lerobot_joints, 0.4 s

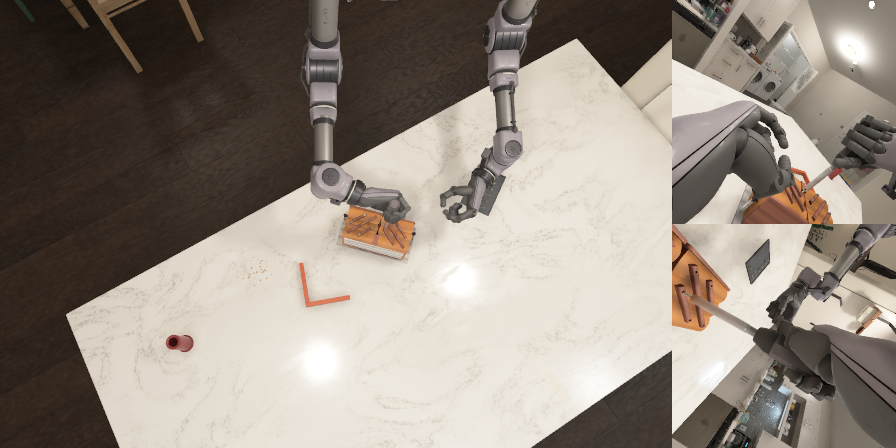R joints 4 3 79 -99 67 3, 512 -52 272, 84 48 -25, -51 86 -8, 0, tips 64 97 78, 20 33 76, 5 29 63, -10 28 60, -27 40 71. L joints -11 3 92 96 -40 -18, 435 68 199, 22 -96 -16, -97 -21 -7, 2, tips 15 -34 108, 22 -58 110, 5 -44 74, -11 -41 66, -27 -38 59. Torso joints 630. Base. Camera 820 -215 1358, -29 0 -96, 2 100 0
{"right_j1.pos": 3.9, "right_j2.pos": 2.9, "right_j3.pos": 78.8, "right_j4.pos": -99.2, "right_j5.pos": 67.4, "right_j6.pos": 2.9, "right_grip.pos": 0, "right_thumb_x.pos": 63.5, "right_thumb_y.pos": 96.9, "right_thumb_z.pos": 78.4, "right_index_x.pos": 20.4, "right_index_y.pos": 32.7, "right_index_z.pos": 76.4, "right_middle_x.pos": 5.0, "right_middle_y.pos": 29.0, "right_middle_z.pos": 63.0, "right_ring_x.pos": -10.4, "right_ring_y.pos": 28.2, "right_ring_z.pos": 59.5, "right_little_x.pos": -27.3, "right_little_y.pos": 39.9, "right_little_z.pos": 71.1, "left_j1.pos": -11.5, "left_j2.pos": 2.7, "left_j3.pos": 92.1, "left_j4.pos": 96.5, "left_j5.pos": -40.0, "left_j6.pos": -17.9, "left_grip.pos": 2, "left_thumb_x.pos": 15.5, "left_thumb_y.pos": -34.4, "left_thumb_z.pos": 108.4, "left_index_x.pos": 21.9, "left_index_y.pos": -58.4, "left_index_z.pos": 109.7, "left_middle_x.pos": 5.0, "left_middle_y.pos": -43.9, "left_middle_z.pos": 74.2, "left_ring_x.pos": -11.4, "left_ring_y.pos": -40.6, "left_ring_z.pos": 65.7, "left_little_x.pos": -27.1, "left_little_y.pos": -37.8, "left_little_z.pos": 59.3, "t1.pos": 630.0, "forward.pos": 0.0, "left.pos": 0.0, "turn_left.pos": 0.0}

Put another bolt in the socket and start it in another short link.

{"right_j1.pos": 4.0, "right_j2.pos": 2.6, "right_j3.pos": 77.7, "right_j4.pos": -99.3, "right_j5.pos": 67.2, "right_j6.pos": 2.1, "right_grip.pos": 0, "right_thumb_x.pos": 64.9, "right_thumb_y.pos": 95.2, "right_thumb_z.pos": 80.2, "right_index_x.pos": 20.5, "right_index_y.pos": 33.2, "right_index_z.pos": 71.9, "right_middle_x.pos": 5.0, "right_middle_y.pos": 30.6, "right_middle_z.pos": 59.2, "right_ring_x.pos": -10.4, "right_ring_y.pos": 29.9, "right_ring_z.pos": 56.8, "right_little_x.pos": -27.6, "right_little_y.pos": 40.3, "right_little_z.pos": 70.0, "left_j1.pos": -11.4, "left_j2.pos": 2.6, "left_j3.pos": 92.0, "left_j4.pos": 96.5, "left_j5.pos": -40.0, "left_j6.pos": -18.0, "left_grip.pos": 1, "left_thumb_x.pos": 15.8, "left_thumb_y.pos": -34.7, "left_thumb_z.pos": 107.9, "left_index_x.pos": 21.6, "left_index_y.pos": -58.5, "left_index_z.pos": 109.7, "left_middle_x.pos": 5.0, "left_middle_y.pos": -43.9, "left_middle_z.pos": 74.4, "left_ring_x.pos": -11.4, "left_ring_y.pos": -40.6, "left_ring_z.pos": 65.8, "left_little_x.pos": -27.1, "left_little_y.pos": -37.8, "left_little_z.pos": 59.4, "t1.pos": 630.1, "forward.pos": 0.0, "left.pos": 0.0, "turn_left.pos": 0.0}
